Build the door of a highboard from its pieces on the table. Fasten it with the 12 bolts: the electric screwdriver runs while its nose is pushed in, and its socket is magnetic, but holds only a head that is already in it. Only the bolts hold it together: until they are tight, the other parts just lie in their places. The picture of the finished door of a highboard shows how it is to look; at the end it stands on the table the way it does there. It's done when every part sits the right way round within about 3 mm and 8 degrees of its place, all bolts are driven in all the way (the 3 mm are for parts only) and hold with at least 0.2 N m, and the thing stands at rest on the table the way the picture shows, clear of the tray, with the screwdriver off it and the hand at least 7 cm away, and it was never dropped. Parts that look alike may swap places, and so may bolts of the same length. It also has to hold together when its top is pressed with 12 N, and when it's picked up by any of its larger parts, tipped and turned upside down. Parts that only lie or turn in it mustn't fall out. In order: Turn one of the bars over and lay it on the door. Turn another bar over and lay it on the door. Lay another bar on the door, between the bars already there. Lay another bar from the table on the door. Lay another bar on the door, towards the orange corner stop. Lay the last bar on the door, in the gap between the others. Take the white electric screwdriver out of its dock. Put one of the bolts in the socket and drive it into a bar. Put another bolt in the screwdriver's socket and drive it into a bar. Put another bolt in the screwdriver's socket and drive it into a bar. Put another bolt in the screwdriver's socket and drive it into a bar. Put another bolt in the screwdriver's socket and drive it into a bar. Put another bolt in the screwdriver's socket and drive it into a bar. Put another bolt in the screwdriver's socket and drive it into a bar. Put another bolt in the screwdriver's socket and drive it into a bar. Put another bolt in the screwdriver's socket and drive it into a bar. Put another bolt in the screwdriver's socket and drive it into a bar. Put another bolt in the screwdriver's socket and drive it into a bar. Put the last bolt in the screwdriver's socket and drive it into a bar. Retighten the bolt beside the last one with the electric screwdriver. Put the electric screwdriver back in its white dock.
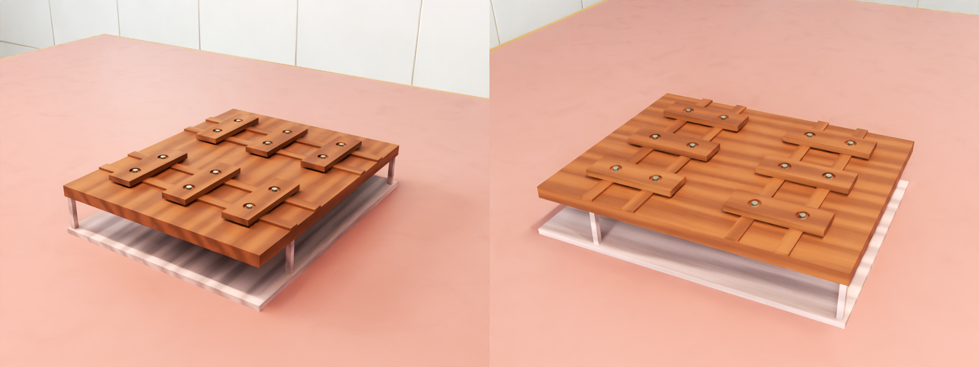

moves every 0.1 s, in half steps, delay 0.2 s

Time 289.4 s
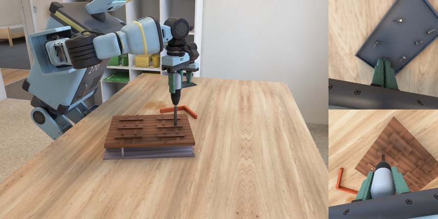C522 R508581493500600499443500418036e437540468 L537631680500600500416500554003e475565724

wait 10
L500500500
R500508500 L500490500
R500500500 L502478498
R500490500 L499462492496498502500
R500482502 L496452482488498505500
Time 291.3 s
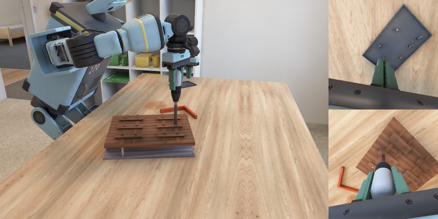C522 R509576496500600500443500418036e439538470 L535618673496599487414503552003e475563725

R508470600 L472472398460494518500
R508470602e541474544 L471480396461494516500e513510487
R506468602 L473482396462494518500
R506468602 L473480396462496518500
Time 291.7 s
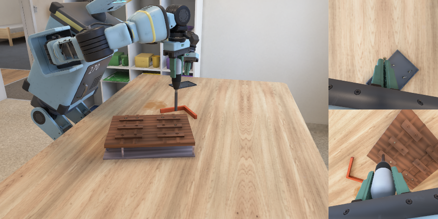C522 R510570516499600500443499418036e448533478 L529610652485589458411506546003e477565722

R506470602 L473480396462496518500
R506470602e535462563 L474480398462496518500
R506468602e529450567 L474480400462494518500
R506466602 L472478400462494518500
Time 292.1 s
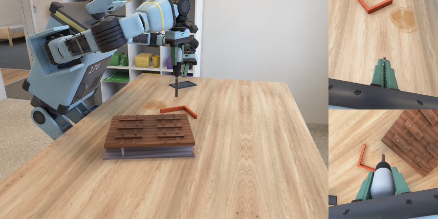C522 R512563538499600500443499418036e456527491 L524606629475571434409507541003e481571717

R506468602 L472478398462496518500
R506472598 L472480398462498520500
R505470592e520476578 L474476400464498520500e516548456
R505474584 L474478402464496518500
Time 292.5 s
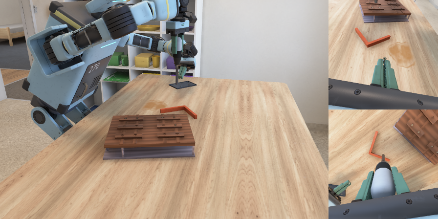C522 R513557561499600500443499418036e463520508 L518601606469545416407505536003e484580709

R504480560 L477478412466496518500
R502486538 L480480422469498515500
R500492516 L486488443479500510500
L490492465487500507500
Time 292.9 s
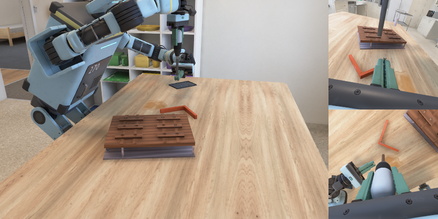C522 R514552577500600499443499418036e466517521 L513596586467517407406501534003e486592698

R500498500 L494494484
hold
hold
L500502500
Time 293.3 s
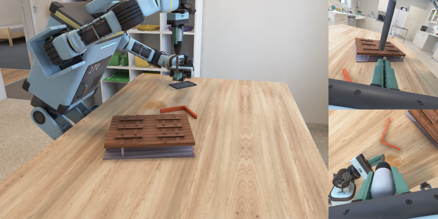C522 R514551578500600500443500418036e466517522 L511594579466507406406500534003e486595695

hold
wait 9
R496500500
R492502503
R488504505
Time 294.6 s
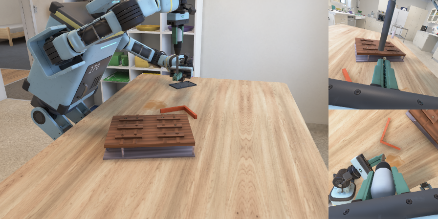C522 R514552578500600500443500418036e466517521 L511594579466508406406500534003e486595695

R487506507
R491506507
R496508502 L500498500
R498512500
